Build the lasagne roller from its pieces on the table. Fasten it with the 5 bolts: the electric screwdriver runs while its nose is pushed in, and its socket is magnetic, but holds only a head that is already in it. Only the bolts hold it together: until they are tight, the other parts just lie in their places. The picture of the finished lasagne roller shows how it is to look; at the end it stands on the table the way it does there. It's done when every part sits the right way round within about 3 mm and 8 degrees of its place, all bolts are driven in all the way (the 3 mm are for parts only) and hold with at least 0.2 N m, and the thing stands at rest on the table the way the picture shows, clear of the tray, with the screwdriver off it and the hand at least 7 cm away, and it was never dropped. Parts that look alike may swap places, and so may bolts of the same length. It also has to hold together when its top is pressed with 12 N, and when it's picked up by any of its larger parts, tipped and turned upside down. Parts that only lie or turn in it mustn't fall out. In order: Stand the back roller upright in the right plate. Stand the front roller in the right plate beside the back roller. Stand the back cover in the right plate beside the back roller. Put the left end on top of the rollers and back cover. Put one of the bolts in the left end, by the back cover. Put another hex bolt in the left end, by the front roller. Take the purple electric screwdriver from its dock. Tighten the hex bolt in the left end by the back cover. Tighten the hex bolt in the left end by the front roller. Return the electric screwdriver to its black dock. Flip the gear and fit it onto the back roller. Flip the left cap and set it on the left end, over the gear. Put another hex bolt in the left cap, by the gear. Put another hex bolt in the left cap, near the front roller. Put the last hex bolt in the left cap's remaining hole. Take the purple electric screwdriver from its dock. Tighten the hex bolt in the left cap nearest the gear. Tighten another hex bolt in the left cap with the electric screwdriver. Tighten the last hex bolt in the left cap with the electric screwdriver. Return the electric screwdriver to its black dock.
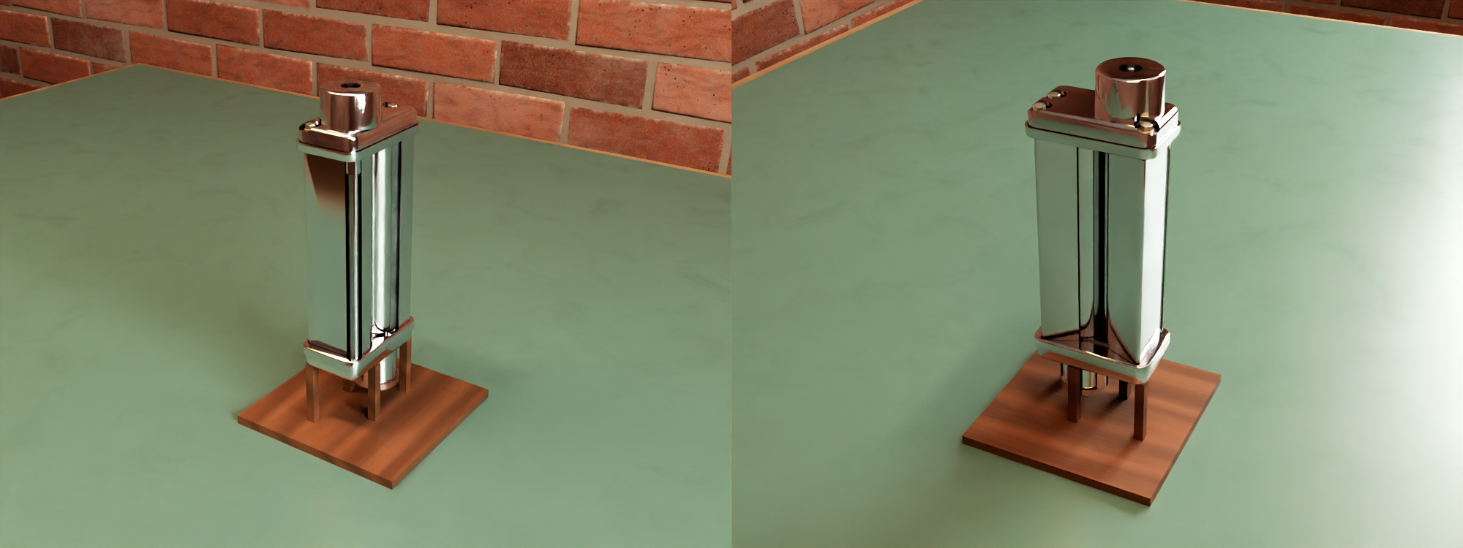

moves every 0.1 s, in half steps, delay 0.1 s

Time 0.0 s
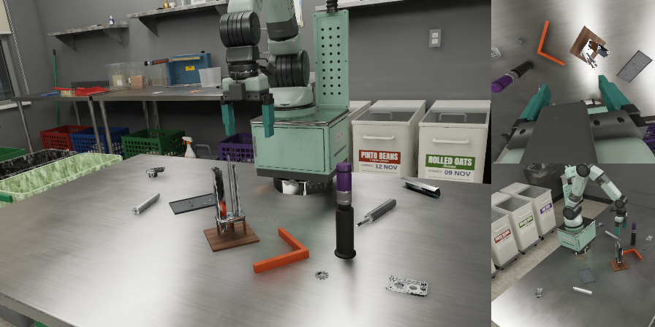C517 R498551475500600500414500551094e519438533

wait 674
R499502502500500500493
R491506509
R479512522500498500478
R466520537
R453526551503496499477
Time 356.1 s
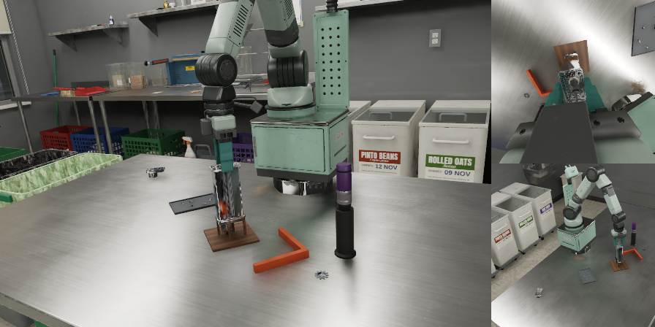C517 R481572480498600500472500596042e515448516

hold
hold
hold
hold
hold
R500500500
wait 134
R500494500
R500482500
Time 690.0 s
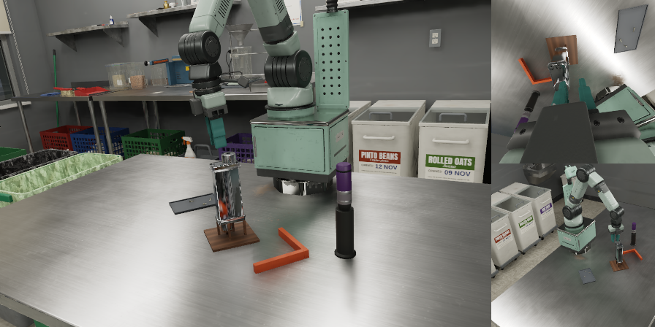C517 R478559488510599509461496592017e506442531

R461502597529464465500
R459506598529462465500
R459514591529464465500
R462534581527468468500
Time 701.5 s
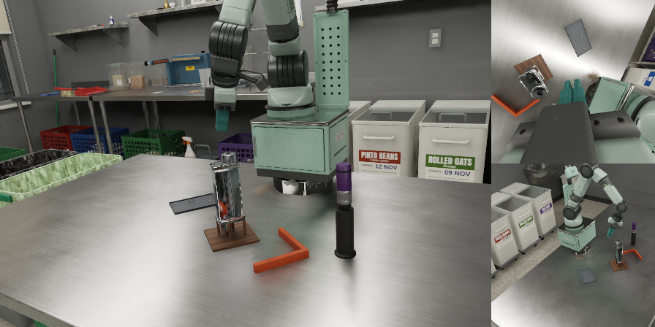C517 R481551496479590539499460592006e519441526

R541522437470532539500
R537528442469530536500
R532528448471528531500e536514472
R525522459474522524500
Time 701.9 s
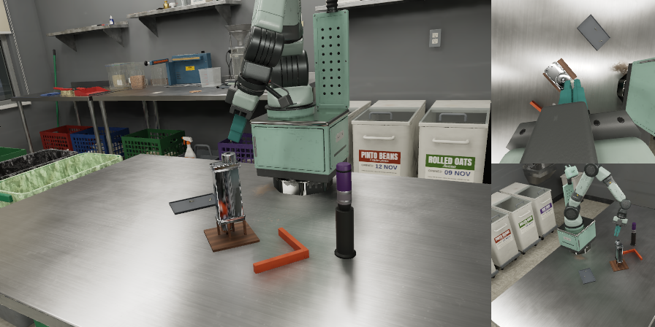C517 R489556483462589526527484595006e528443521

R518522469481516518500
R508526482489510510500
R499530493495506506500
R494526499
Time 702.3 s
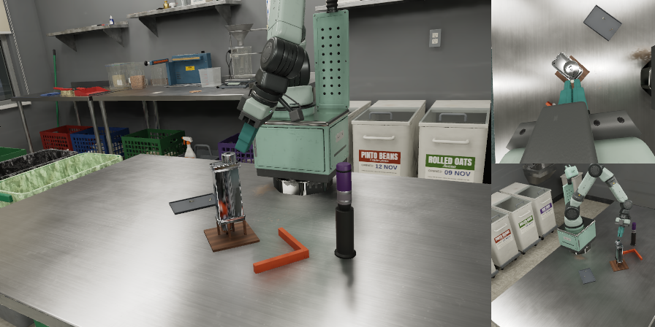C517 R492561478455587520538498592006e534446516

R495522502
R497516501
R497512501
R499510502
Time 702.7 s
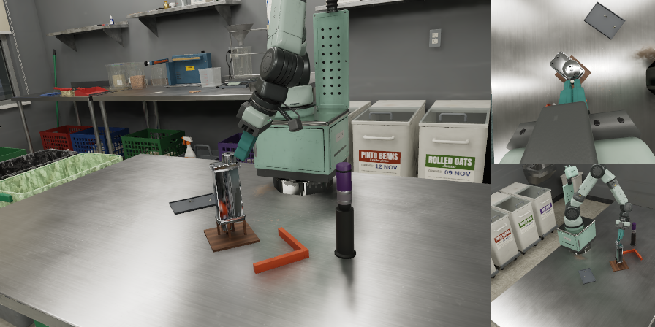C517 R491565478454587520539499592006e534449512

R500508500
hold
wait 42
R500502500
R500506500
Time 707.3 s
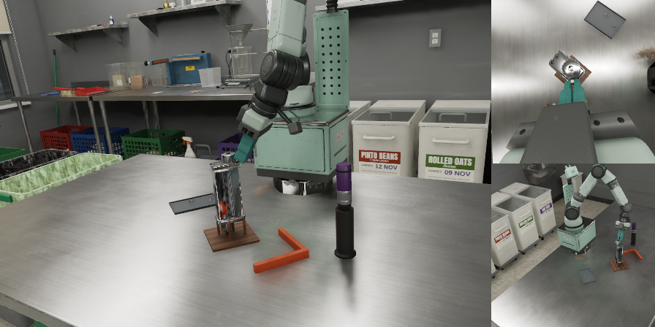C517 R491566478454587520539499592006e535449511

R500506500
R500504500
R500502500
R502502501
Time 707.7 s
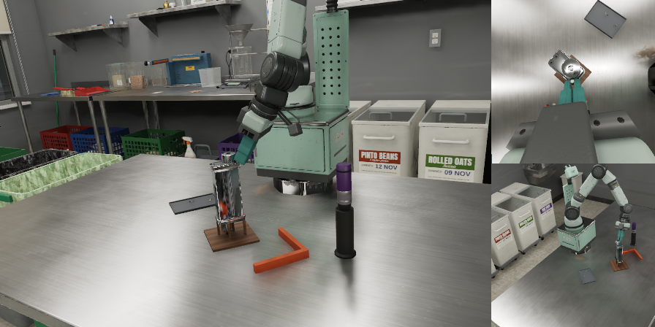C517 R491567478454587520539499592006e535450511

R502502501
R499502502
hold
R497500501
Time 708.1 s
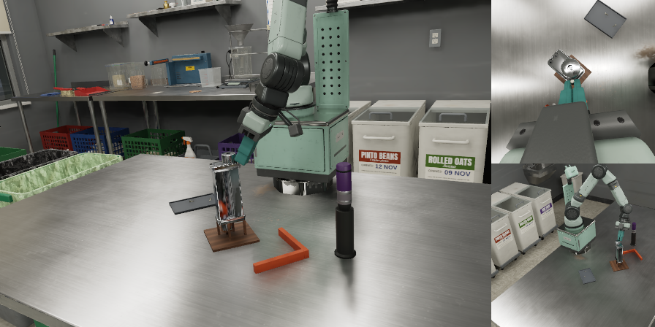C517 R491568478454587520539499592006e535450510

R498500499
R499500497
hold
hold
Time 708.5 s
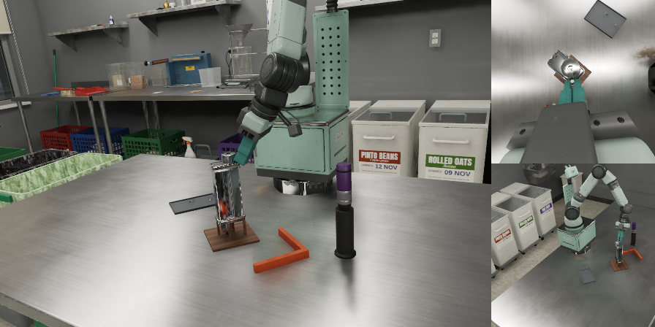C517 R491568478454587520539499592006e535450510

R500500500
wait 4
R500502500
R500504500
R500506500
hold
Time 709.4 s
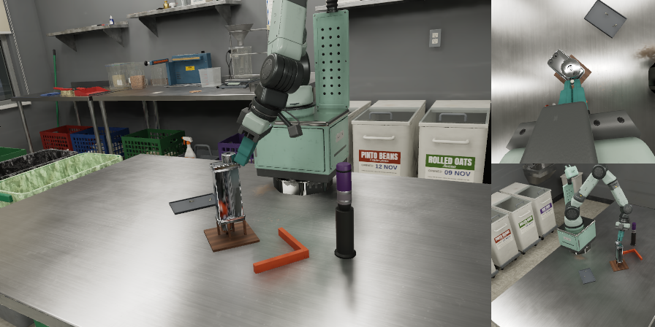C517 R491568478454587520539499592006e535450510

hold
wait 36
R498500499500500500516
hold
hold
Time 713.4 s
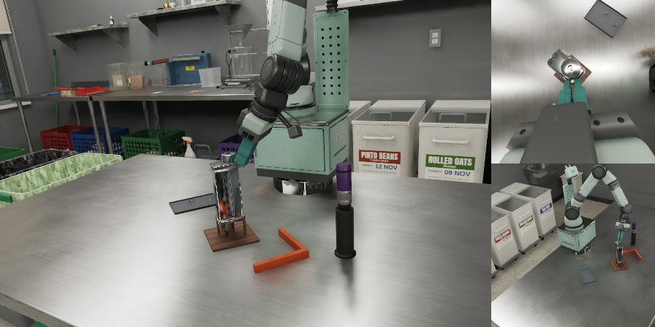C517 R491568478454587520539499592016e535451510

hold
hold
hold
hold
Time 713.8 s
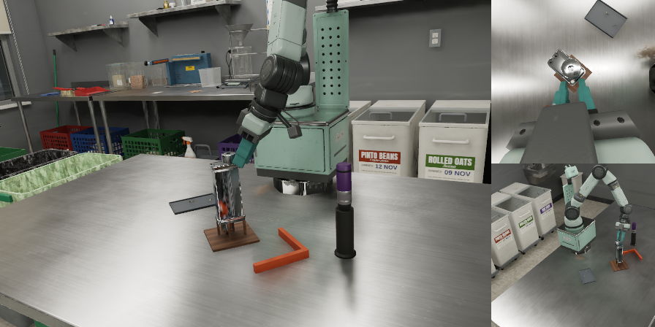C517 R491568478454587520539499592022e535451510

hold
hold
hold
hold
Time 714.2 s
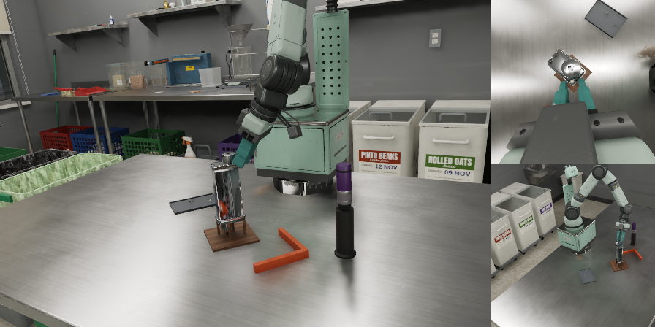C517 R491568478454587520539499592022e535451510

hold
hold
hold
hold
